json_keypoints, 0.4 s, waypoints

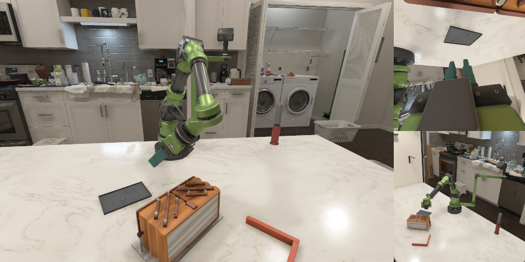R 228 -279 153, -68 -22 -70, 30 -95 2, 20. Camera 634 -599 417, -59 74 -33, 78 62 0
{"arm": {"points": [309.5, -251.8, 236.9, 222.3, -259.5, 152.5, 234.2, -297.7, 153.1]}}

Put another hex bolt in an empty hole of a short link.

{"arm": {"points": [193.4, -285.7, 218.6, 144.5, -266.3, 108.9, 144.1, -306.3, 109.3]}}
